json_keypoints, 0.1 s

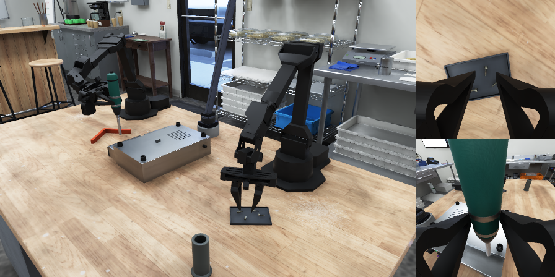R 397 -71 234, -31 89 -32, 95 32 0, 37. L 353 501 40, 13 7 -99, 47 -88 0, 30. Camera 943 953 587, -64 -65 -41, -71 71 -2
{"right": {"points": [433.8, -177.8, 272.6, 369.7, -79.8, 233.8, 423.7, -61.2, 233.5]}, "left": {"points": [337.6, 492.8, 158.9, 365.1, 479.0, 40.2, 341.6, 523.2, 40.2]}}

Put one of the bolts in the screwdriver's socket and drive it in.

{"right": {"points": [433.7, -177.8, 272.6, 374.5, -78.2, 233.8, 419.0, -62.9, 233.6]}, "left": {"points": [337.6, 492.8, 158.5, 363.3, 482.8, 39.9, 343.7, 519.9, 39.9]}}
